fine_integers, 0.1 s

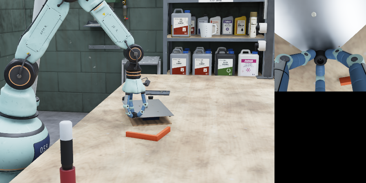R 382 133 816, 0 -1 -100, 51 -86 1, 22, tips 0 -18 146, 17 9 147, -17 10 146. Base. Camera 685 -1395 1244, -18 96 -21, 98 18 -1
38207,13297,81551,30254,8246,-37,2220,0,-1850,14648,1666,946,14661,-1703,977,14647,0,0,0

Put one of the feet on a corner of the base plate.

38217,13284,81454,30256,8243,-78,3129,0,-2558,14643,2273,1297,14657,-2259,1328,14644,-2,9,0
